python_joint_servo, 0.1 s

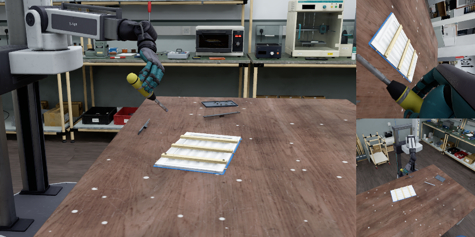R joints 28 85 46 -43 -57 11, 527 -398 926, -40 -47 -79, 80 -60 -4, 28, tips 15 27 121, 20 71 123, 5 69 123, -12 69 120, -28 65 108. Torso joints 645. Base. Camera 753 -1671 1165, -9 96 -26, 100 9 0
arm.servo_j([0.490, 1.482, 0.046, -0.754, -0.994, 0.185])
arm.gripper.move(0.028)
arm.move_thumb(0.015, 0.027, 0.121)
arm.move_index(0.020, 0.071, 0.123)
arm.move_middle(0.005, 0.069, 0.123)
arm.move_ring(-0.012, 0.069, 0.120)
arm.move_little(-0.028, 0.065, 0.108)
torso.move(0.645)
base.move(0.000, 0.000, 0.000)

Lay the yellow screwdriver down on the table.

arm.servo_j([0.503, 1.477, 0.030, -0.597, -0.884, 0.041])
arm.gripper.move(0.013)
arm.move_thumb(0.013, 0.050, 0.112)
arm.move_index(0.020, 0.062, 0.121)
arm.move_middle(0.005, 0.054, 0.117)
arm.move_ring(-0.011, 0.066, 0.119)
